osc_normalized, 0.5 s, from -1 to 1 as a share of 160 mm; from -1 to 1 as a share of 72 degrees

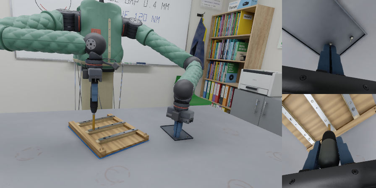R 740 -96 172, 0 0 -100, 100 0 0, 31. L 831 261 15, 1 -3 -100, 87 49 0, 2. Camera 1452 -152 362, -91 33 -23, 33 94 7

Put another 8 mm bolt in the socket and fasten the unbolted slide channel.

[0.005, 0.000, 0.108, 0.000, 0.000, 0.000, 1.00, -0.077, -0.140, 0.239, 0.034, -0.169, -0.279, 1.00]
